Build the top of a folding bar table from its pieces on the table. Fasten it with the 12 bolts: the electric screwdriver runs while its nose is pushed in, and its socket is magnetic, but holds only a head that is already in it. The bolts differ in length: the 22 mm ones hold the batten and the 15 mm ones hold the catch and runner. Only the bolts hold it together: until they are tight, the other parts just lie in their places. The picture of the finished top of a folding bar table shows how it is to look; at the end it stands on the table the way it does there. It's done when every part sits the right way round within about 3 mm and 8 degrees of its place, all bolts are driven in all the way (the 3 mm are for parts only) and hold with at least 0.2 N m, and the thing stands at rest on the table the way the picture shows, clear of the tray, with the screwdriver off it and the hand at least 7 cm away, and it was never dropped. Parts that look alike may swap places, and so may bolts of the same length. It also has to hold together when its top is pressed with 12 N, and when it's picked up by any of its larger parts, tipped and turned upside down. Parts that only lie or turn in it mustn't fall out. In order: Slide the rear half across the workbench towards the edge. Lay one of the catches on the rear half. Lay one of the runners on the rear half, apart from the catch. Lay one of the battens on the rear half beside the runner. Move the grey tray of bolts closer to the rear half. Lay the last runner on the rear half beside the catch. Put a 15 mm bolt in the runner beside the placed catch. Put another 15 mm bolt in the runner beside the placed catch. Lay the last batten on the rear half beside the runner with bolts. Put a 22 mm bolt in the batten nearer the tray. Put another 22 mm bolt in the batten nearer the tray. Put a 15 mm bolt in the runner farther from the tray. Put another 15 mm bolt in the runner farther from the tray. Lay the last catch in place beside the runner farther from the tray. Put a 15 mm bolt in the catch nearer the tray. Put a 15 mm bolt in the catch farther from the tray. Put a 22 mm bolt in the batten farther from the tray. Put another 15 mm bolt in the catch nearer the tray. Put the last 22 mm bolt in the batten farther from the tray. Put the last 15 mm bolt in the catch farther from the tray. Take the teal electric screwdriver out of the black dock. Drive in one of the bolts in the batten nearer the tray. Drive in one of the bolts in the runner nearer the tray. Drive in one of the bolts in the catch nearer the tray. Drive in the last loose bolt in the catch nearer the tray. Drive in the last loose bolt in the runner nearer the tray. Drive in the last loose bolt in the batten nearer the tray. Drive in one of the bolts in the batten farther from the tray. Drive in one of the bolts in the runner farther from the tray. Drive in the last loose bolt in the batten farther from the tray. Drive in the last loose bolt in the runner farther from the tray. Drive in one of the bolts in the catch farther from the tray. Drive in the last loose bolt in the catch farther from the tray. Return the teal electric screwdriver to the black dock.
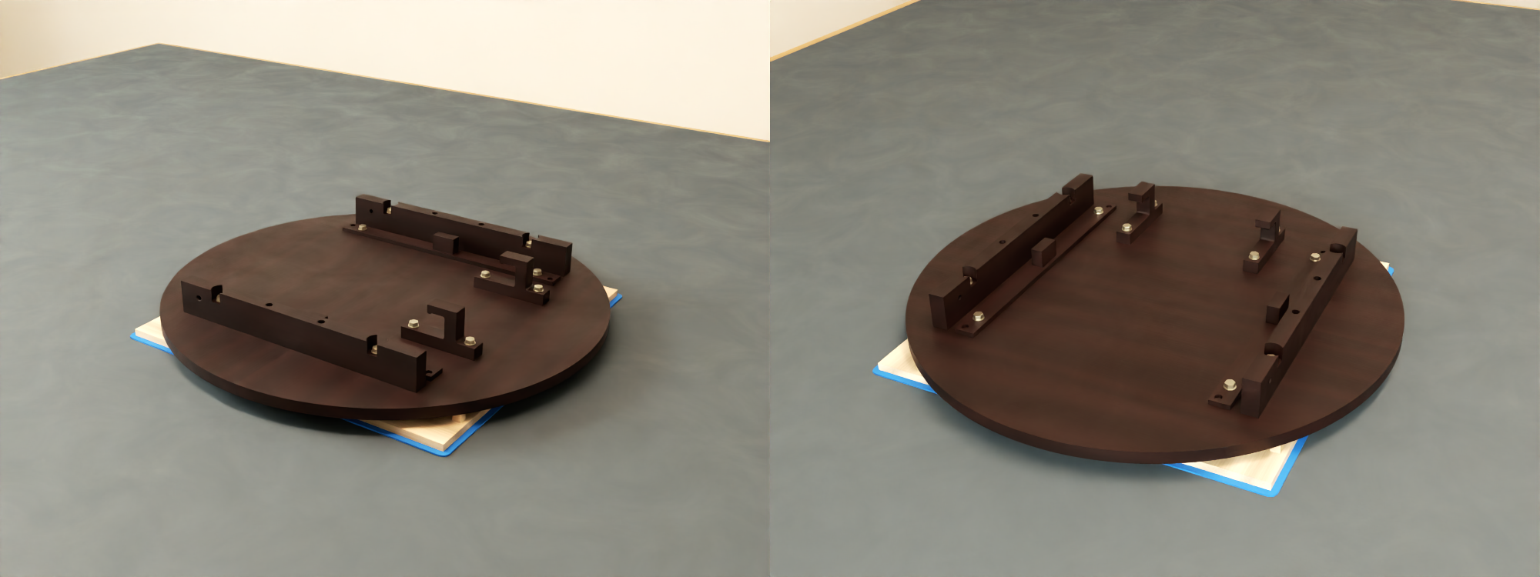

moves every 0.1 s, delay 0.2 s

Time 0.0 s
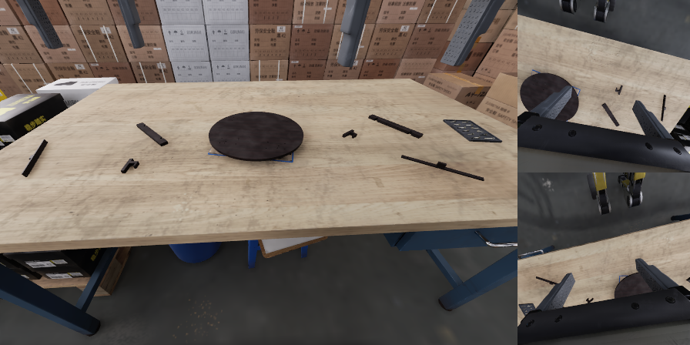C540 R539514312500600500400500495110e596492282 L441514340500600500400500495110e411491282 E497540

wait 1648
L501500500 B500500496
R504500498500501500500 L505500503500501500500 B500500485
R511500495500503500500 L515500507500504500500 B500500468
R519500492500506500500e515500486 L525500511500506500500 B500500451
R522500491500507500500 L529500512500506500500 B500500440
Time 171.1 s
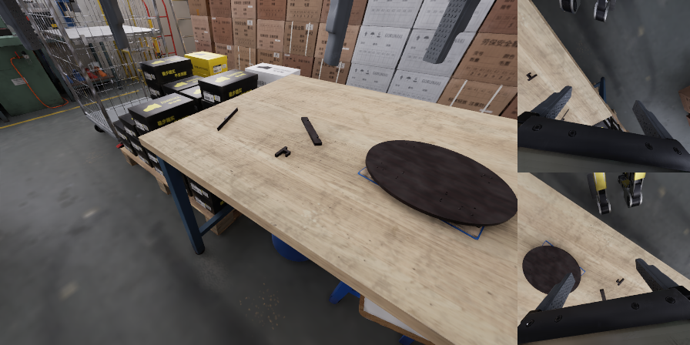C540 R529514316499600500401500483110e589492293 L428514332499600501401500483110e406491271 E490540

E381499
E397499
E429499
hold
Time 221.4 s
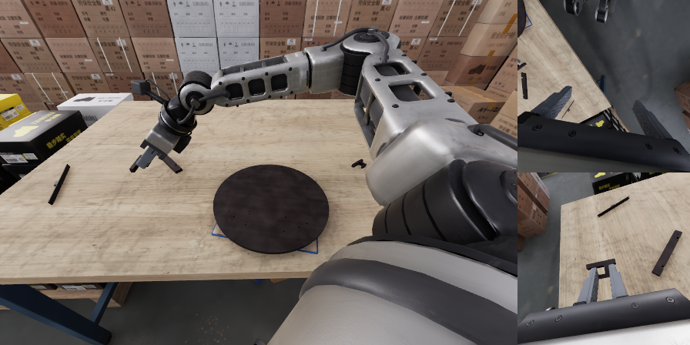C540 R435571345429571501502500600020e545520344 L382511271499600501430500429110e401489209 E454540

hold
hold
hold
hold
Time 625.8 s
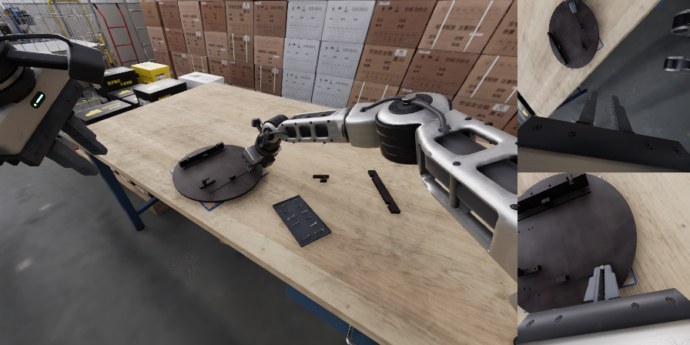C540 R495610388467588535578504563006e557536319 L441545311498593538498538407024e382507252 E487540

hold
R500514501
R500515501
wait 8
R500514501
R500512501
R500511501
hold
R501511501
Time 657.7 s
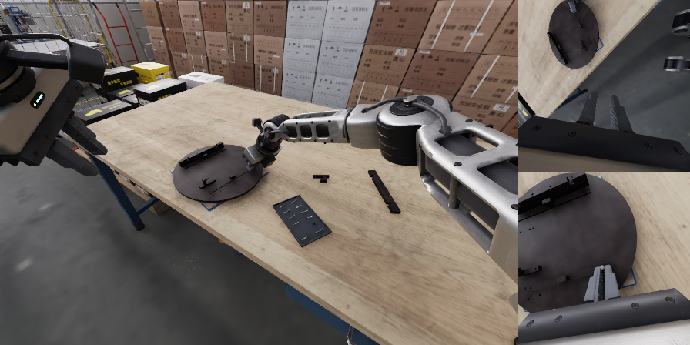C540 R495610388466587534577505563006e558537318 L441545311498593538498538407024e382507252 E487540

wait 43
R505508501
R504508501
R503509501
R501511500
R501512500
R501513500
hold
R501514500
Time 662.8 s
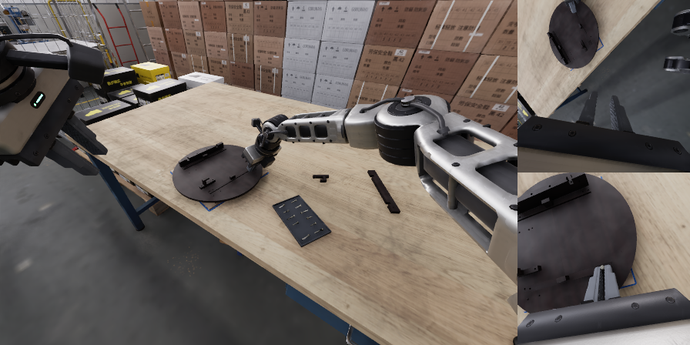C540 R494611388467588535577504563006e557537319 L441545311498593538498538407024e382507252 E487540

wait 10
R501515500
R501517500
R501519500
R501520500
R501521500
R502522500
hold
hold
hold
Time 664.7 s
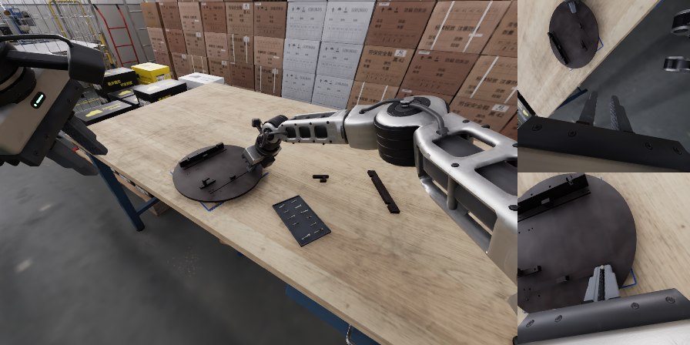C540 R495611389466587536578504563006e557537319 L441545312498593538498538407024e382507253 E487540

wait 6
R502523500
R502526500
R502529500497500498500
hold
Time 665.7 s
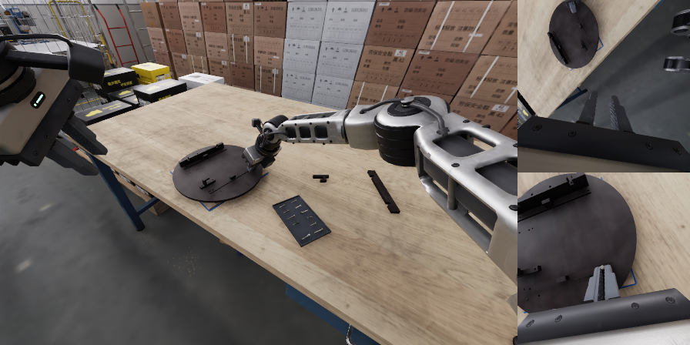C540 R495611389466587536577504563006e557537319 L441545312498593538498538407024e382507253 E487540

R502530500
R502531500
R502532500
hold
R501533500
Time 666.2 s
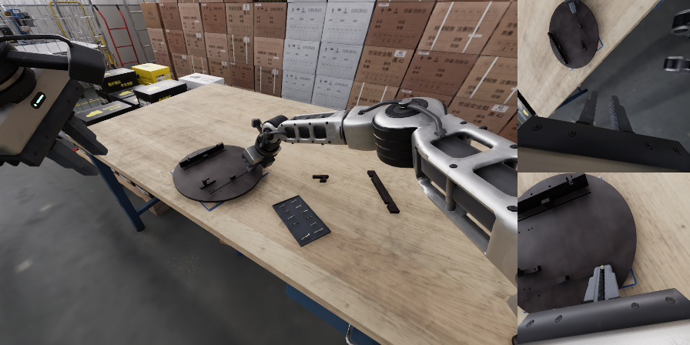C540 R494611389467587535578504563006e556538320 L441545312498592538498538408024e382507253 E487540

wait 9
R502534500
R503537500
R503539500497499498500
R500505504499500500500
hold
hold
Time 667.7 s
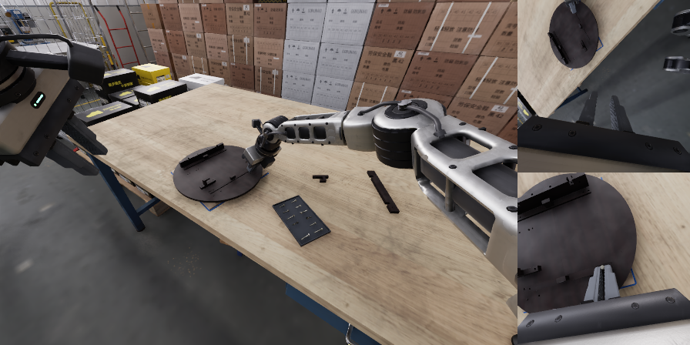C540 R495610389466588535577504563006e557537319 L441545311498593538498538407024e382507252 E487540

hold
hold
hold
hold
hold
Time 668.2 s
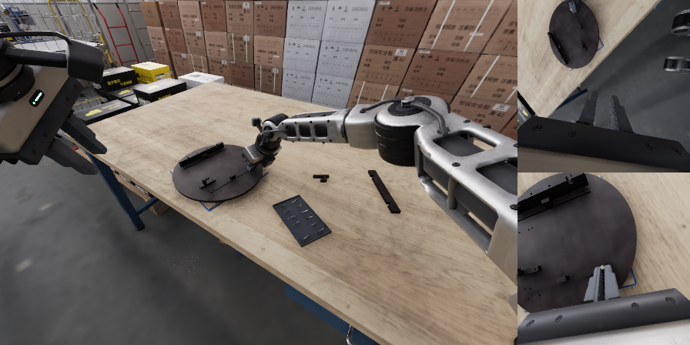C540 R495610388466588534577505563006e557537318 L441545311498593538498538407024e382507252 E487540

hold
hold
hold
hold
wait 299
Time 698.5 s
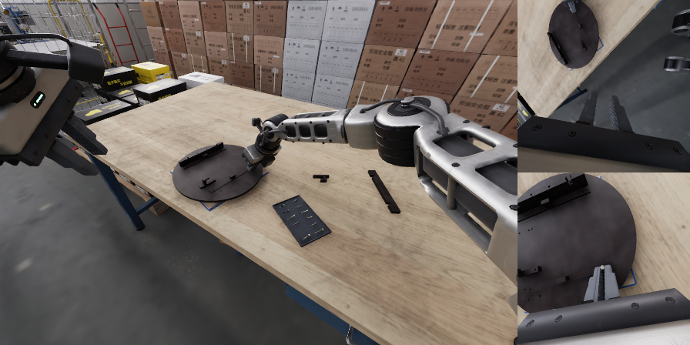C540 R495610389466588535577505563006e557537318 L441545311498593538498538407024e382507252 E487540

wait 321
R500504501
R501504501500500500514
R501504501500500500505
hold
R501504501
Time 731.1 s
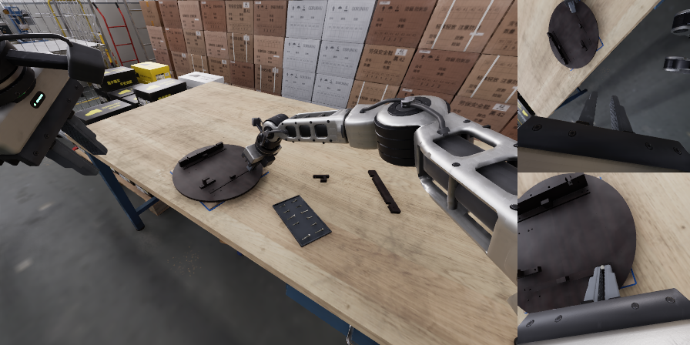C540 R494610388466587535577505563019e557537318 L441545311498593538498538407024e382507252 E487540

hold
hold
hold
hold
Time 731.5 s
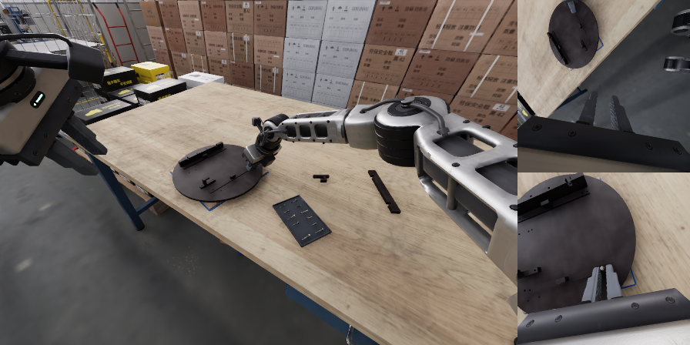C540 R495610389466587535577505563010e557537318 L441545311498593538498538407024e382507252 E487540

hold
hold
hold
hold
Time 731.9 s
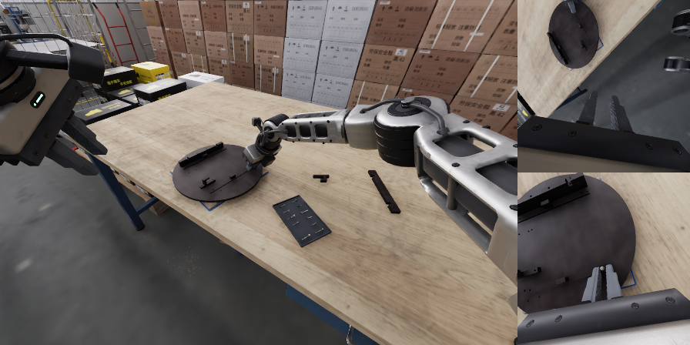C540 R495610389466587535577505563010e557537318 L441545311498593538498538407024e382507252 E487540

hold
hold
hold
hold
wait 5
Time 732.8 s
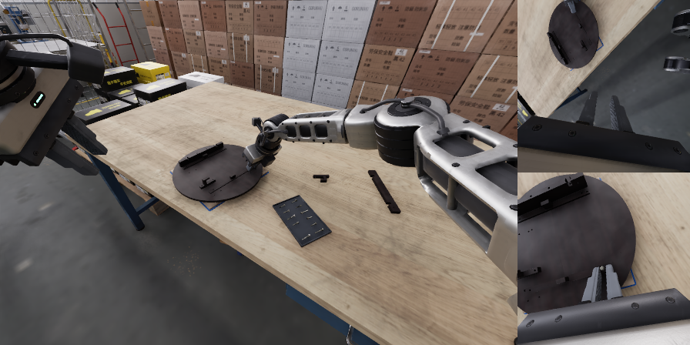C540 R495610389466587535577505563010e557537318 L441545311498593538498538407024e382507252 E487540

hold
hold
hold
hold
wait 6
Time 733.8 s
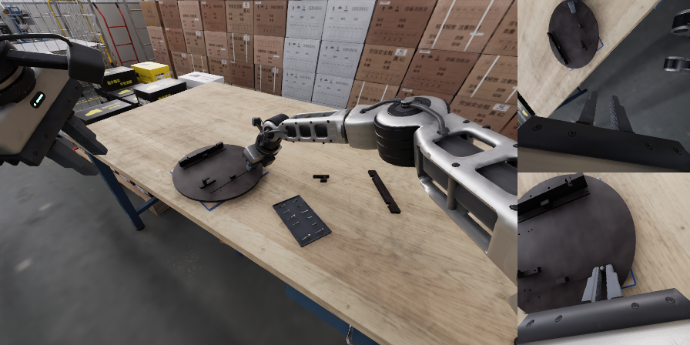C540 R495610389466587535577505563010e557537318 L441545311498593538498538407024e382507252 E487540

hold
hold
hold
hold
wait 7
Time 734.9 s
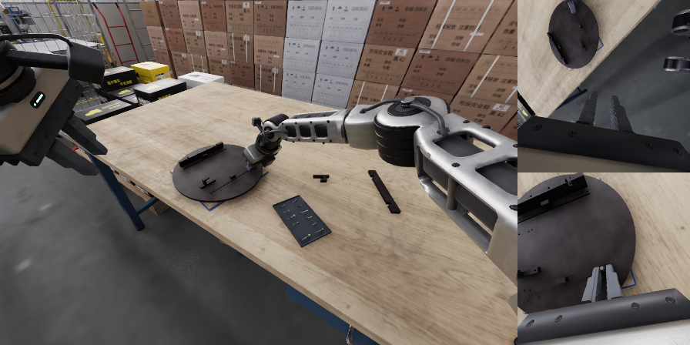C540 R495610389466587535577505563010e557537318 L441545311498593538498538407024e382507252 E487540

hold
hold
hold
hold
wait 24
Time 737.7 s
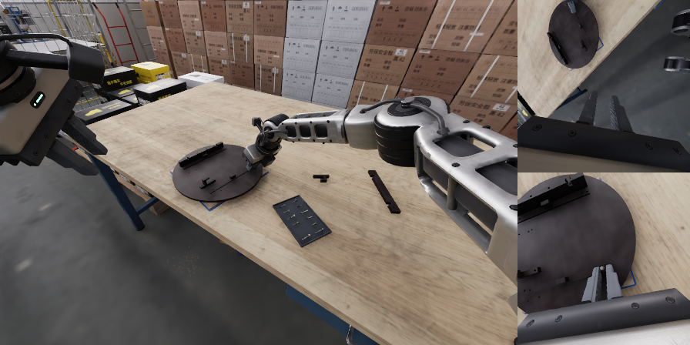C540 R495610389466587535577505563010e557537318 L441545311498593538498538407024e382507252 E487540

hold
hold
hold
hold
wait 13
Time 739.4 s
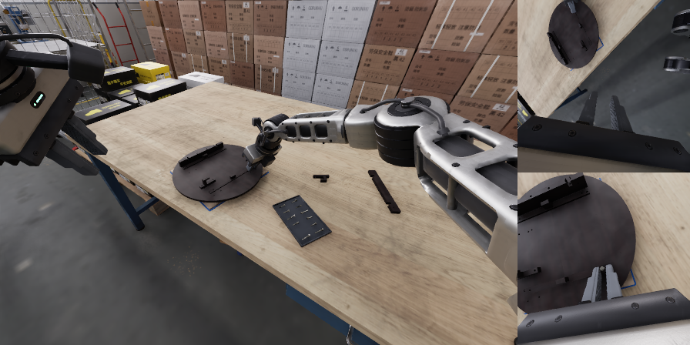C540 R495610389466587535577505563010e557537318 L441545311498593538498538407024e382507252 E487540

hold
hold
hold
hold
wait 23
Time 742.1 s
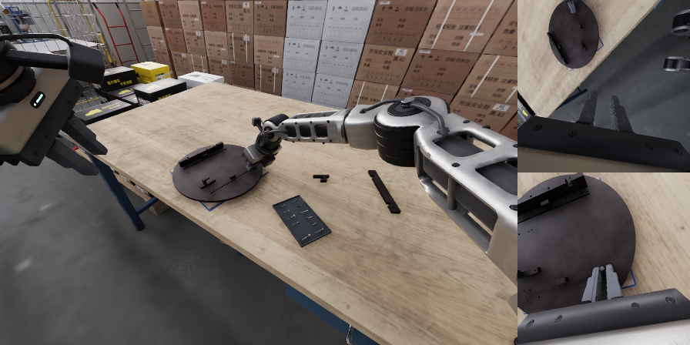C540 R495610389466587535577505563010e557537318 L441545311498593538498538407024e382507252 E487540

hold
hold
hold
hold
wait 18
